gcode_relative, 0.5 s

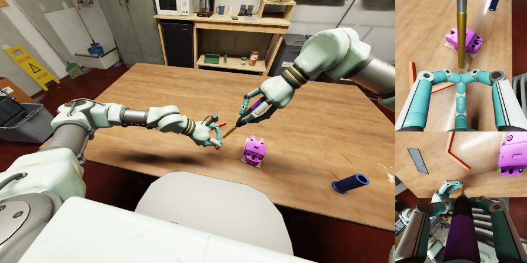R 450 -76 240, -14 50 -85, -79 -57 -21, 26, tips 0 -19 146, 20 12 146, -17 11 146. L 429 -6 104, 23 -75 -62, -74 -55 39, 0, tips 0 8 131, 7 -4 131, -6 -4 131. Base. Camera 101 16 559, 61 14 -78, 22 -98 0

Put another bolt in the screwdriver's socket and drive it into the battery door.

T1 G91 G1 X-0.7 Y4.1 Z-6.5 A-4.8 B9.5 C-19.0 S10.7
T2 G91 G1 X0.3 Y0.0 Z0.7 A0.0 B0.0 C0.0 S0.3
